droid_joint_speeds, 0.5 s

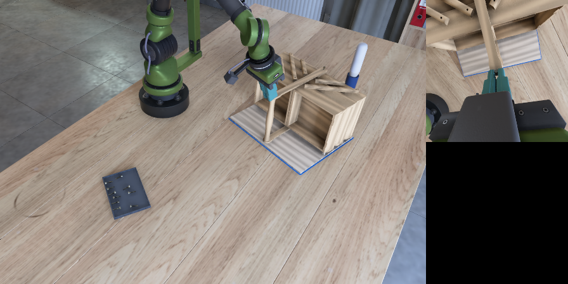R joints 2 9 -8 111 6 71 -112, 379 18 949, 11 35 -93, 94 -34 -1, 6. Camera 708 -728 1533, -41 59 -69, 82 57 1

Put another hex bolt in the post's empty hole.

[0.00, 0.00, 0.00, 0.00, 0.00, 0.00, 0.00, 0.78]
